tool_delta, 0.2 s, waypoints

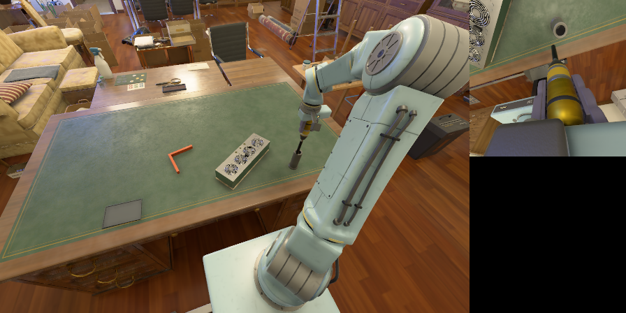R 258 483 546, 1 100 -3, 98 0 19, 33. Base. Camera 1523, 0 76 65, 100 0 0

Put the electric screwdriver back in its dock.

R503524496500500500468 B500500500
